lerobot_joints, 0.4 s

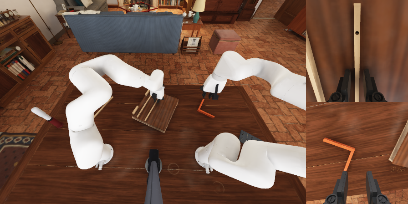R joints 54 -42 -45 140 -30 75 35, 390 -341 239, 0 1 -100, 17 98 1, 30. L joints 51 24 -11 114 7 43 10, 465 -13 69, 0 0 -100, -43 -91 0, 21. Camera -87 2 799, 59 2 -81, 3 -100 0
{"right_j1.pos": 53.9, "right_j2.pos": -42.2, "right_j3.pos": -45.4, "right_j4.pos": 139.7, "right_j5.pos": -29.6, "right_j6.pos": 74.8, "right_j7.pos": 35.4, "right_grip.pos": 33, "left_j1.pos": 51.0, "left_j2.pos": 24.0, "left_j3.pos": -11.4, "left_j4.pos": 113.8, "left_j5.pos": 6.6, "left_j6.pos": 42.7, "left_j7.pos": 10.5, "left_grip.pos": 24}

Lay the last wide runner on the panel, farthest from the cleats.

{"right_j1.pos": 53.9, "right_j2.pos": -42.2, "right_j3.pos": -45.4, "right_j4.pos": 139.7, "right_j5.pos": -29.6, "right_j6.pos": 74.8, "right_j7.pos": 35.4, "right_grip.pos": 33, "left_j1.pos": 50.3, "left_j2.pos": 16.5, "left_j3.pos": -12.6, "left_j4.pos": 116.6, "left_j5.pos": 4.7, "left_j6.pos": 47.2, "left_j7.pos": 9.8, "left_grip.pos": 27}
